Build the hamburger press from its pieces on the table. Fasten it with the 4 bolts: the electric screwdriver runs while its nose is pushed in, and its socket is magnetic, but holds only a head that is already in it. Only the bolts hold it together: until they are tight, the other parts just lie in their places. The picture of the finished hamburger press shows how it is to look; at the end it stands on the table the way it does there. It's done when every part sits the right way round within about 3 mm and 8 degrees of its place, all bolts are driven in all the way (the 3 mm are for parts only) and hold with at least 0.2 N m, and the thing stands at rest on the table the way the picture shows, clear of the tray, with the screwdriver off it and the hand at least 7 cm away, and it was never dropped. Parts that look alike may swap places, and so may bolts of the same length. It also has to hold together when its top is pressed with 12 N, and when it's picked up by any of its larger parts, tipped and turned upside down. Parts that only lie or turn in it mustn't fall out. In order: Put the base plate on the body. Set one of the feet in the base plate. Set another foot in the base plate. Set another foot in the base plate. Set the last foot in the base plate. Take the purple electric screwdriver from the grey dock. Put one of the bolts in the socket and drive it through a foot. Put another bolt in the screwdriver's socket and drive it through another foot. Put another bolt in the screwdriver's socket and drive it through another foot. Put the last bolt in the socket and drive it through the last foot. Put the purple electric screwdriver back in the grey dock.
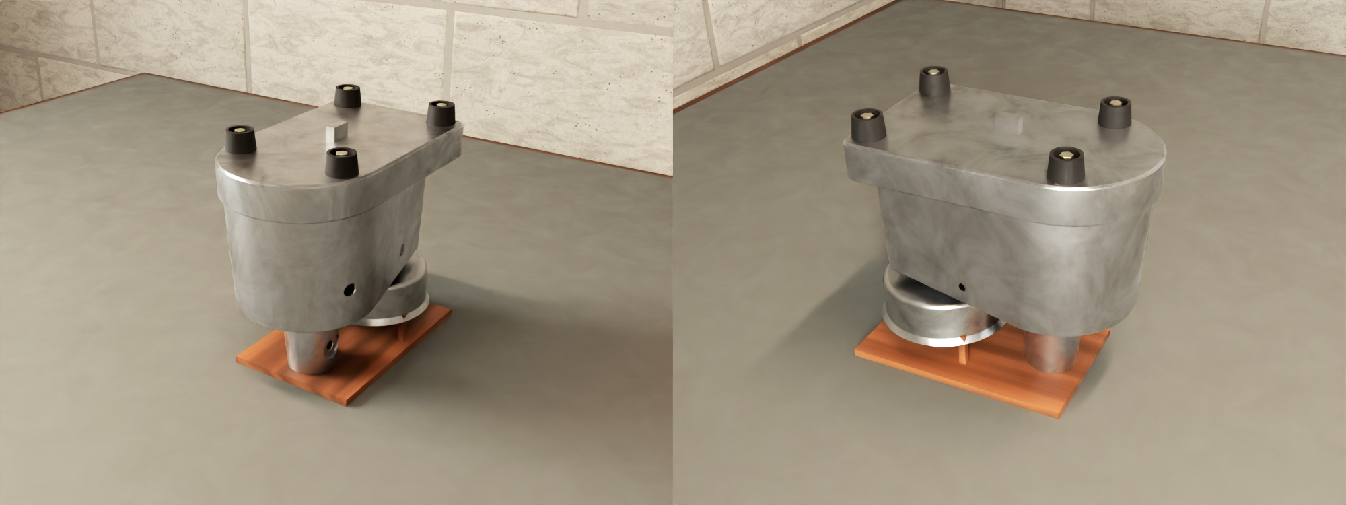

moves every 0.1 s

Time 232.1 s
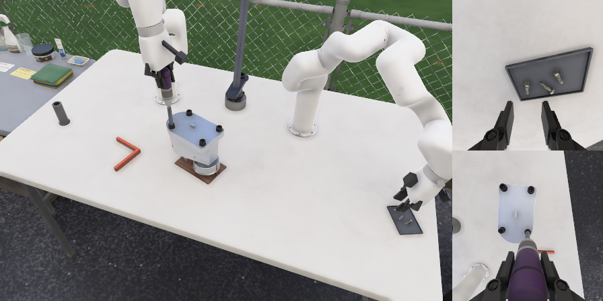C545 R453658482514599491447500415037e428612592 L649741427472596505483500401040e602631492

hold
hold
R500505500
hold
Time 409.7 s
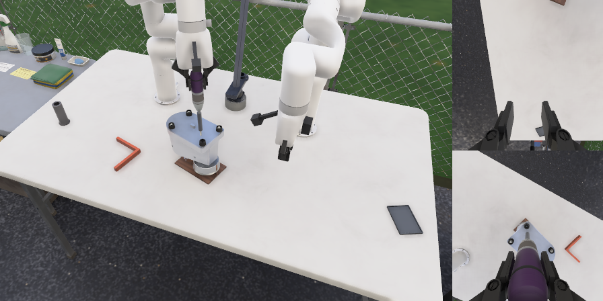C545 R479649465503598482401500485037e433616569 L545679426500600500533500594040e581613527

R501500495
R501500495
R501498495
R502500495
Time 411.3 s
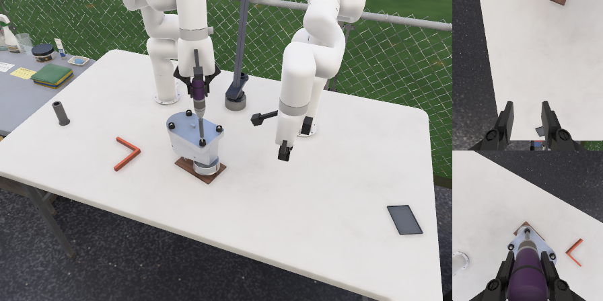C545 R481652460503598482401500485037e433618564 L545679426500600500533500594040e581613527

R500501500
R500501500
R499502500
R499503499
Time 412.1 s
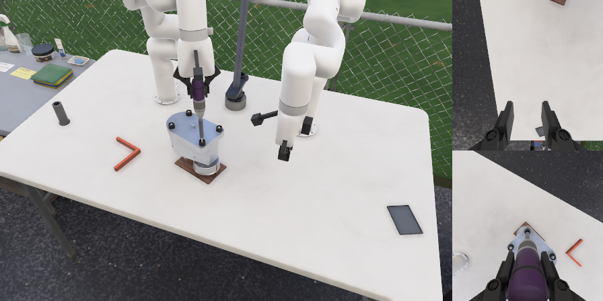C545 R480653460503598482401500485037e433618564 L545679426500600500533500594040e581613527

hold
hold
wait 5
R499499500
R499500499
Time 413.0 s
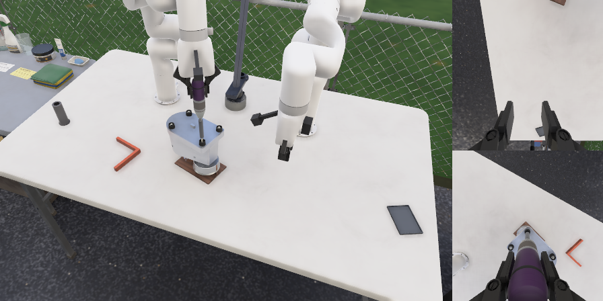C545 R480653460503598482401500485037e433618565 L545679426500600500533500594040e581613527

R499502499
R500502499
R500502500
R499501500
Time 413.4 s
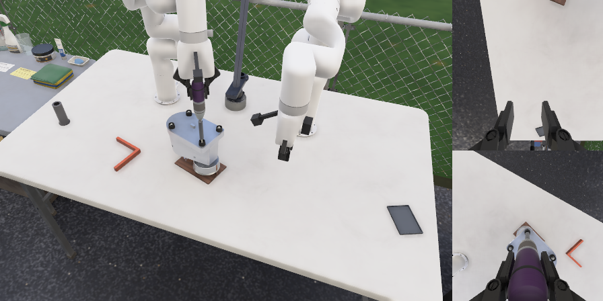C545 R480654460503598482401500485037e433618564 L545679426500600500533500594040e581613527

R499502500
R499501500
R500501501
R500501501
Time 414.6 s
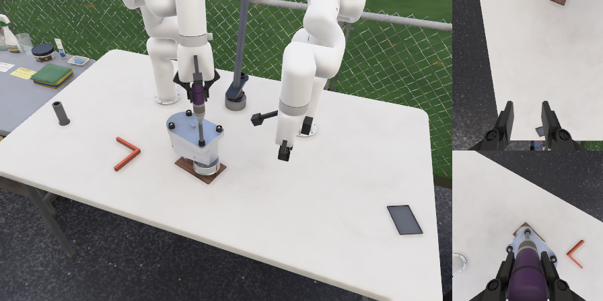C545 R480656460503598482401500485037e433617566 L545679426500600500533500594040e581613527

hold
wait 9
R500501500
R500503500
R500505500
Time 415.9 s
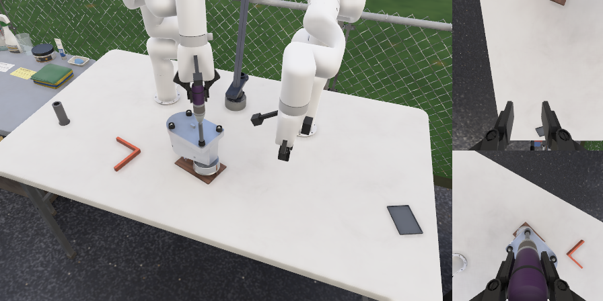C545 R480656460503598482401500485037e433617565 L545679426500600500533500594040e581613527

hold
R500505500
R500505500
R500506500
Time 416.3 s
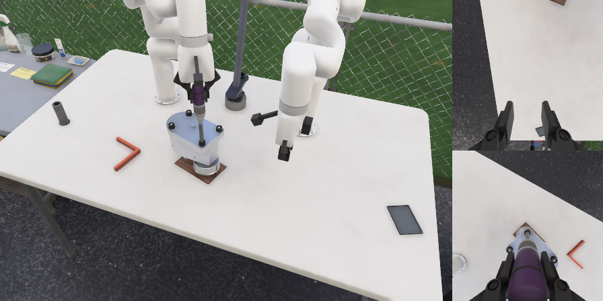C545 R480657460503598481401500485037e433617566 L545679426500600500533500594040e581613527

hold
hold
R499505500
R499506500
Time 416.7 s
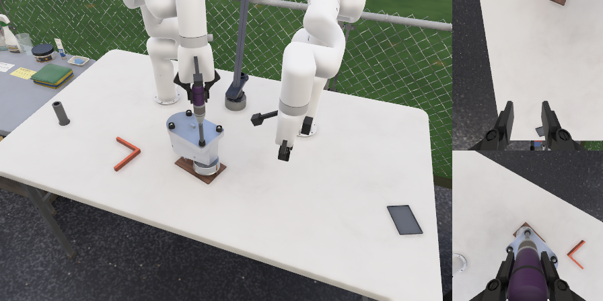C545 R480657460503598481401500485037e433617566 L545679426500600500533500594040e581613527

hold
R500506500
hold
hold
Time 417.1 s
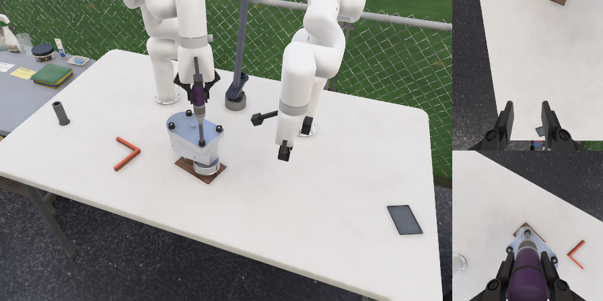C545 R480657460503598481401500485037e433617566 L545679426500600500533500594040e581613527

R499506500
hold
hold
hold
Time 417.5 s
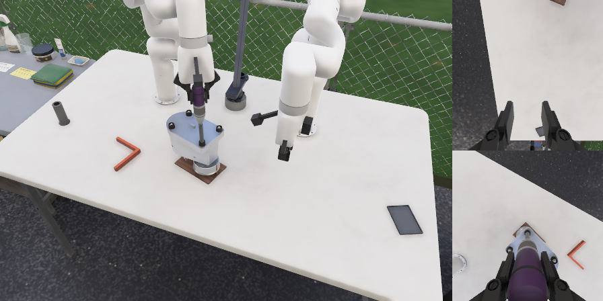C545 R480658460503598481401501485037e432617566 L545679426500600500533500594040e581613527

R500506500
hold
R500506500
hold
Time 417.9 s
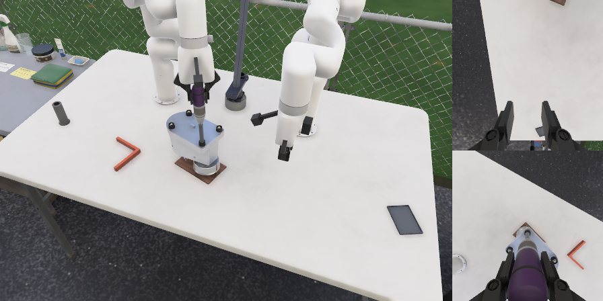C545 R480658460503598481401500485037e432617566 L545679426500600500533500594040e581613527

R499506500
hold
R499506500
hold
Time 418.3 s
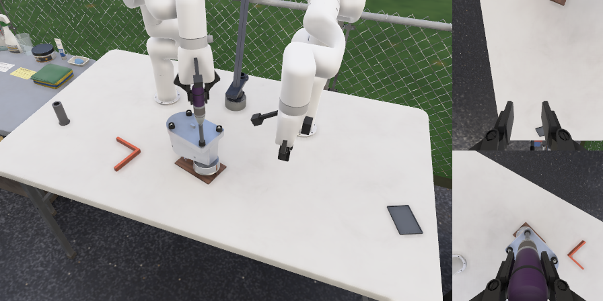C545 R480658460503598481401501485037e432617566 L545679426500600500533500594040e581613527

R500506500
R500506500
hold
hold
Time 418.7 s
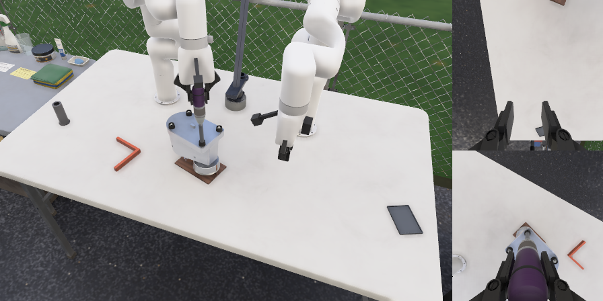C545 R480658460503598481401500485037e432617566 L545679426500600500533500594040e581613527

R499506500
hold
R499506500
hold
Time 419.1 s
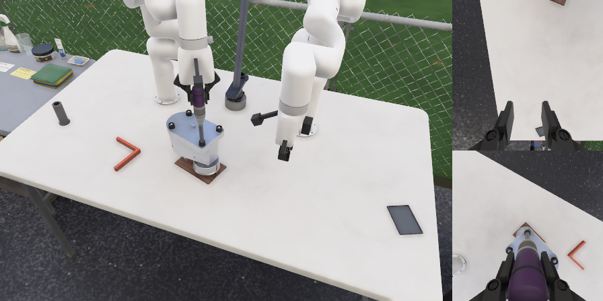C545 R480659460503598481401500485037e432617566 L545679426500600500533500594040e581613527

R500506500
hold
R500506500
hold
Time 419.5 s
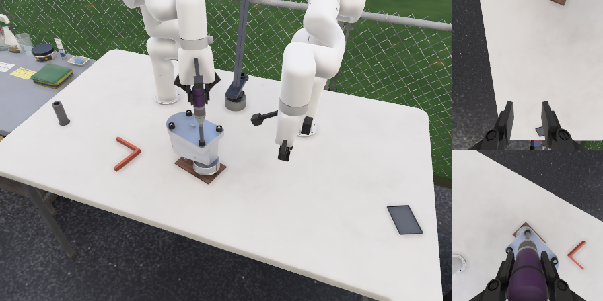C545 R480659460503598481401500484037e432617566 L545679426500600500533500594040e581613527

R499506500
hold
hold
Re504500502
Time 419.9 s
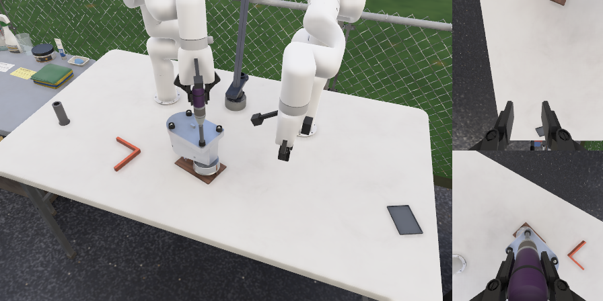C545 R480659460503598481401500485037e432617566 L545679426500600500533500594040e581613527

hold
hold
hold
hold
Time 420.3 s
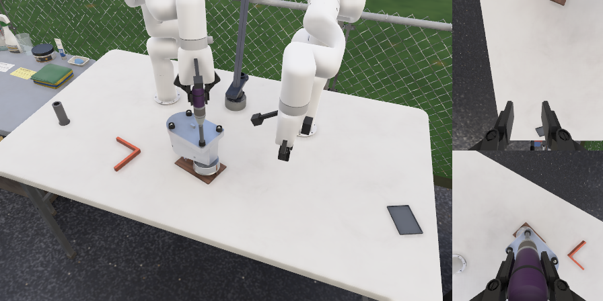C545 R480659460503598481401501485037e433617567 L545679426500600500533500594040e581613527

hold
hold
hold
hold
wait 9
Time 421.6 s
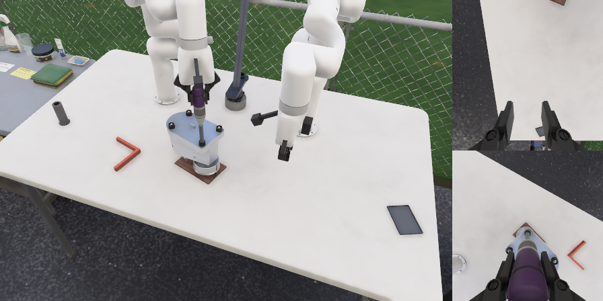C545 R480659460503598481401501485037e433617567 L545679426500600500533500594040e581613527

hold
hold
hold
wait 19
R499502500
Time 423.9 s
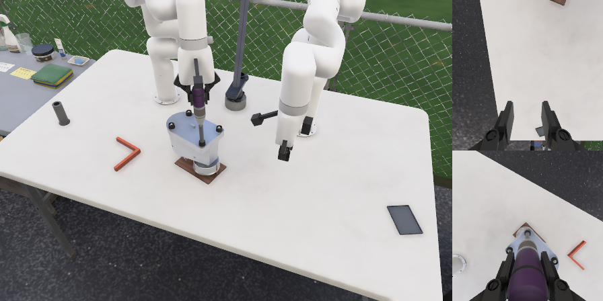C545 R480659460503598481401501485037e433617567 L545679426500600500533500594040e581613527

R499496500
R499490500
R498484500500501501500
R487479501500502501500
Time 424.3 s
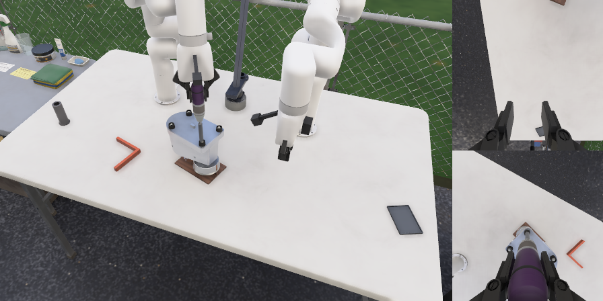C545 R479654460503598481401500486037e434617566 L544679426500600500533500594040e581613527

R474482502500502501500
R459490503500503500500
R451492505500503500500
R446493508500503500500
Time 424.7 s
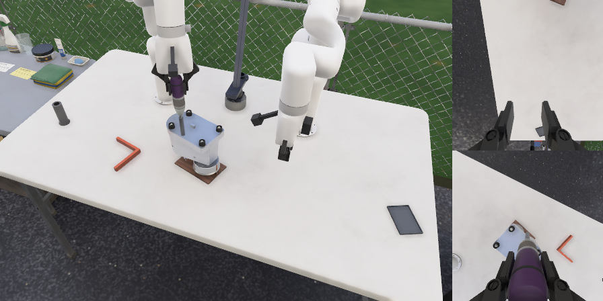C545 R462650461502598481401500489037e431615571 L545679426500600500533500594040e581613526

R446496511500503500500
R445497512500503500500
R445497513500503500500
R448500515501503500500
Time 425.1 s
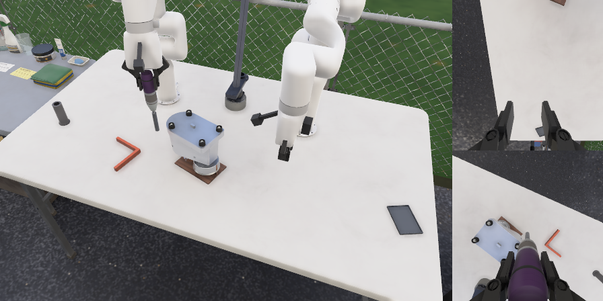C545 R440650466501598481400500493037e429613581 L545679426500600500533500594040e581613526

R448500517500503500500
R448501518500503500500
R447502519500503500500
R446502521500503500500
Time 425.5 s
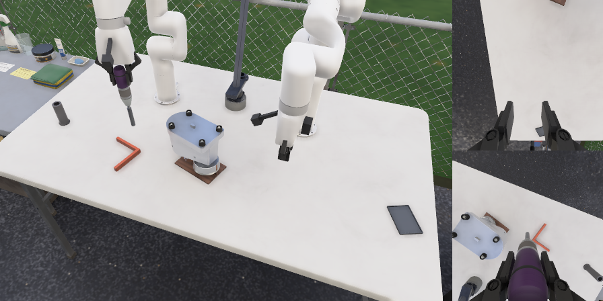C545 R418651474500598481400500498037e429612589 L545679426500600500533500594040e581613526

R447502523
R448502524500502500500
R450502523500503500500
R449502524501503500500
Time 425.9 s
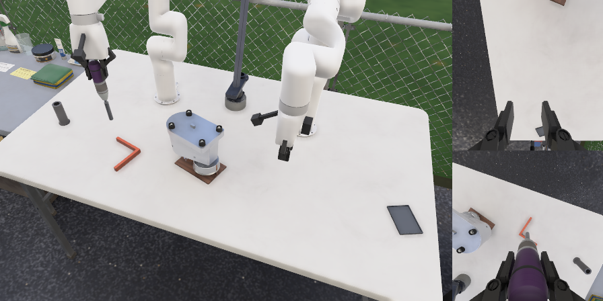C545 R396653484500598481400500501037e429612594 L545679426500600500533500594040e581613527

R450503524500503500500
R450504526500503501500
R450505528500503500500
R453504527500502500500
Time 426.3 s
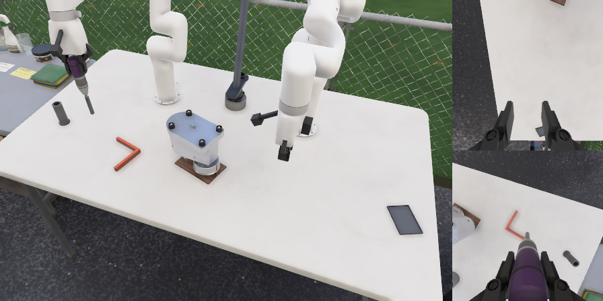C545 R376655494499598481400500505037e428613597 L545679426500600500533500594040e581613527

R452505529500503500500
R455506529500503500500
R456506530500503500500
R455507532500503501500
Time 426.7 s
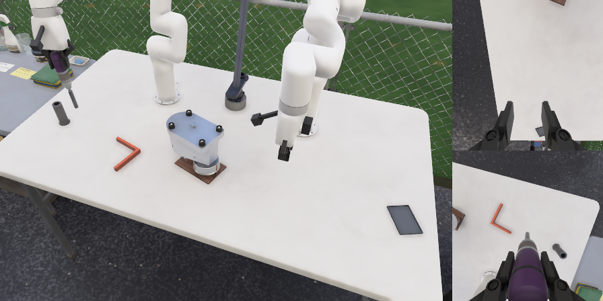C545 R357658507498598481400500509037e427613598 L545679426500600500533500594040e581613527

R456508534
R458509534500502500500
R457510536500503500500
R459510537500503500500
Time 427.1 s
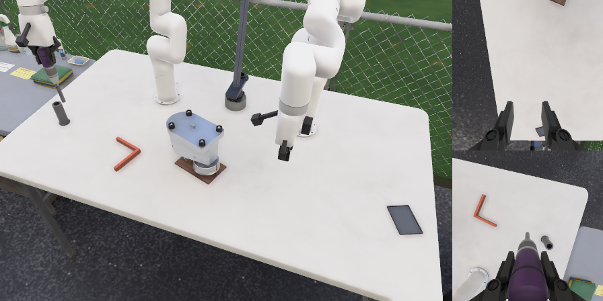C545 R339662521498598481401500512037e425613597 L545679426500600500533500594040e581613527

R462509536500503500500
R464511535500503500500
R468512531500503500500
R472512527500502501500
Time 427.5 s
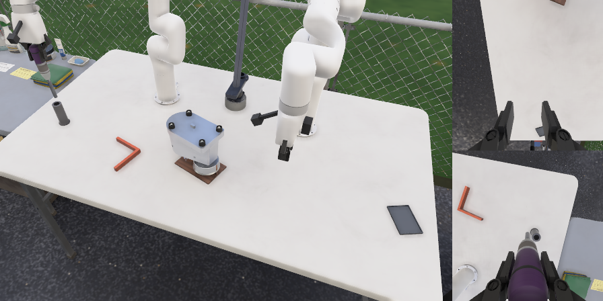C545 R324667535497598482401500516037e422613594 L545679426500600500533500594040e581613527

R476513525500502500500
R483513519500502500500
R489513513
R494510508500502501500
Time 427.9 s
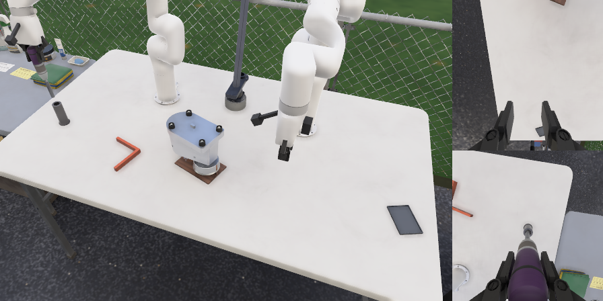C545 R318673542497598482402500518037e419613592 L545679426500600500533500594040e581613527

R497508505
R499503502
hold
hold
hold
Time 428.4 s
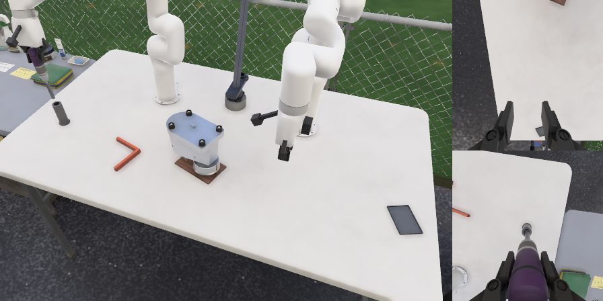C545 R317675543496598481402500520037e420613592 L545679426500600500533500594040e581613527

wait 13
R500499500
R501502500
R501506500
R502513500
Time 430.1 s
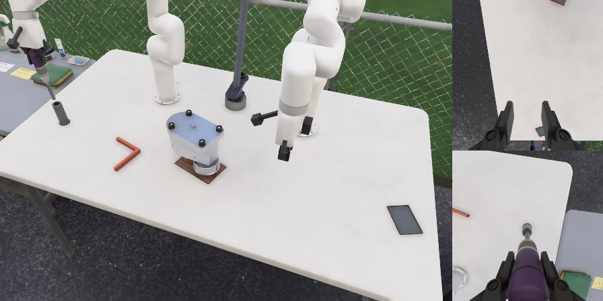C545 R317677543496598481402500520037e420613593 L545679426500600500533500594040e581613527

R501519500
R501528500
R500533500
R501535500
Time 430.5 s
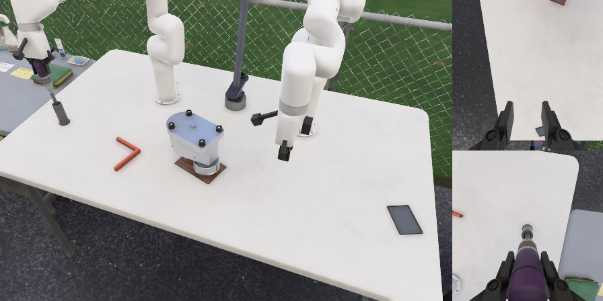C545 R318689543496598482402500520037e419613592 L545679426500600500533500594040e581613527

R501533500
R501527501500500500500
R501522501
R500512501
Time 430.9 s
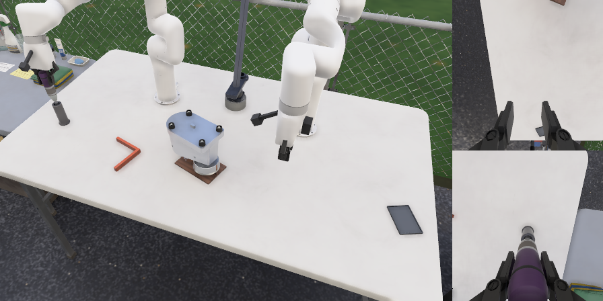C545 R318700543496598481402500520037e417613590 L545679426500600500533500594040e581613527

R499508501
hold
R499500500
hold
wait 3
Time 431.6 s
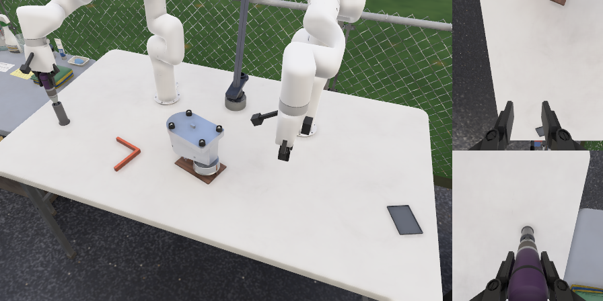C545 R318702543496598482402500520037e417613589 L545679426500600500533500594040e581613527

R500499500
R500501500
R501503500
R501504500
R500504500
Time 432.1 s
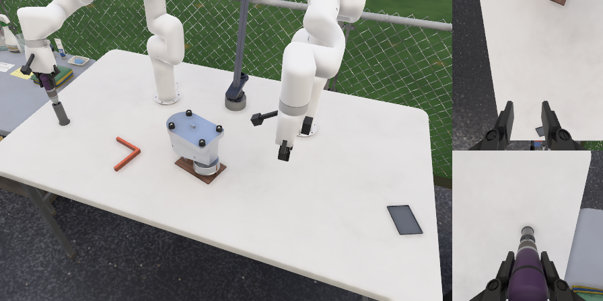C545 R318703543496598482402500520037e417613589 L545679426500600500533500594040e581613527

R500504500
R500505501
R500504500
R500504500
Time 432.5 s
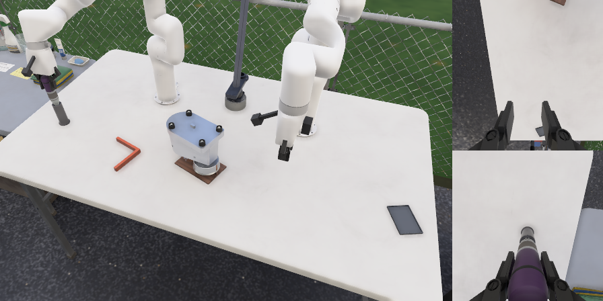C545 R318705543496598482402500520037e416613588 L545679426500600500533500594040e581613527

R500503499
R500503500
R501504500
hold
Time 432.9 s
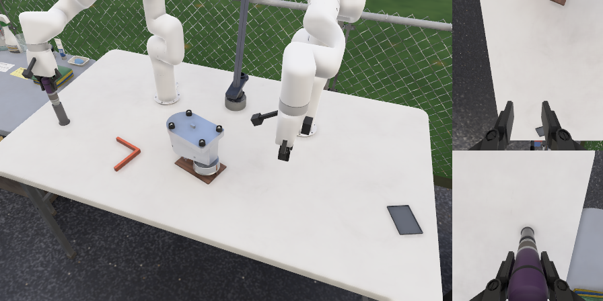C545 R318707543496598482402500520037e416613588 L545679426500600500533500594040e581613527

R500499500
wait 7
R500500499500500500519
hold
hold
hold
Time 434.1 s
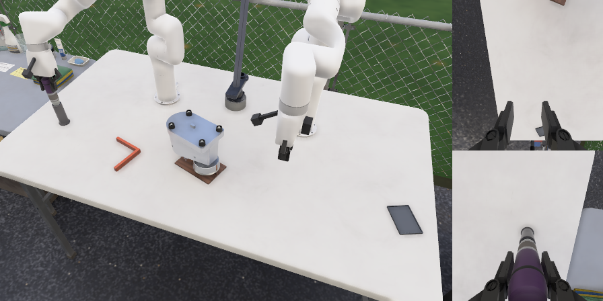C545 R318707543496598482402500520043e415613587 L545679426500600500533500594040e581613527

hold
hold
R500499501
R500495501
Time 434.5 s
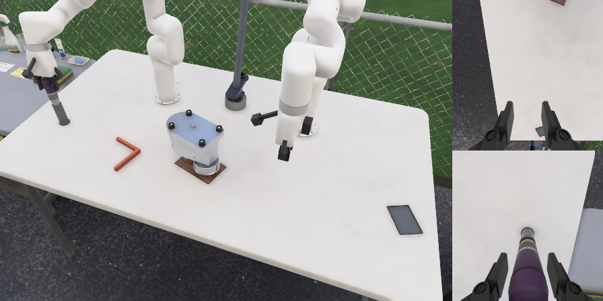C545 R318707543496598482402500520056e415613588 L545679426500600500533500594040e581613527

R500489501
R500483500
R501477500
R501471500
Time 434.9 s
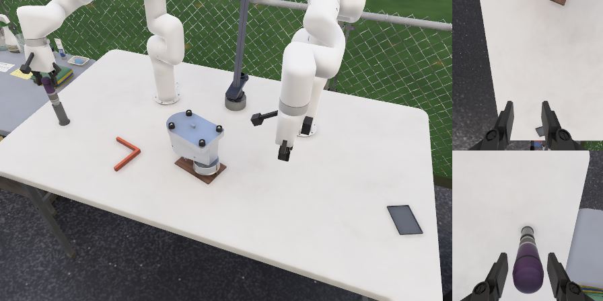C545 R318700543496598482402500520056e417613590 L545679426500600500533500594040e581613527

R500468500
R500470500
R500475500
R500479500
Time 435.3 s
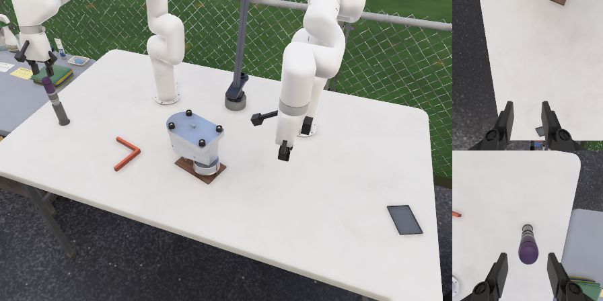C545 R318688543496598482402499520056e419613592 L545679426500600500533500594040e581613527

R499484500
R499490500
R500494500
R500498500
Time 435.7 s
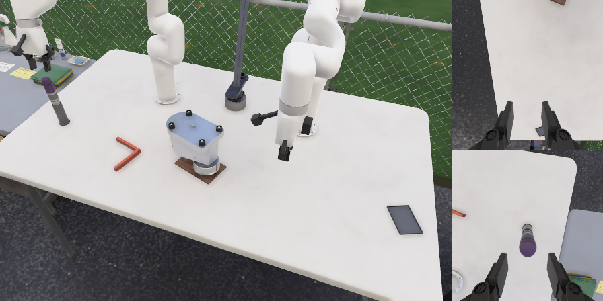C545 R318683543496598482402500520056e420613593 L545679426500600500533500594040e581613527

R500499500
hold
hold
hold
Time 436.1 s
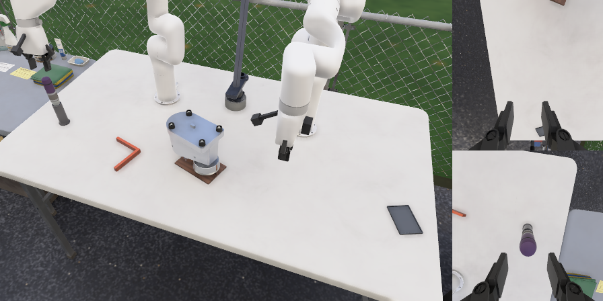C545 R318683543496598482402500520056e420613593 L545679426500600500533500594040e581613527

hold
hold
hold
hold
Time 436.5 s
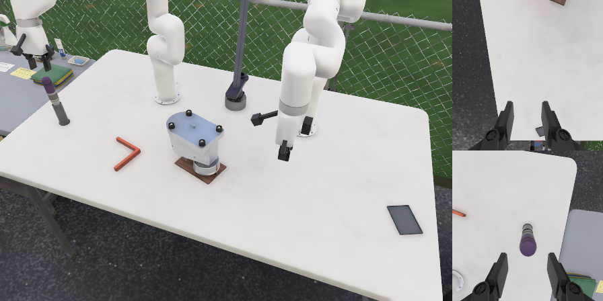C545 R318683543496598482402500520056e420613593 L545679426500600500533500594040e581613527

done
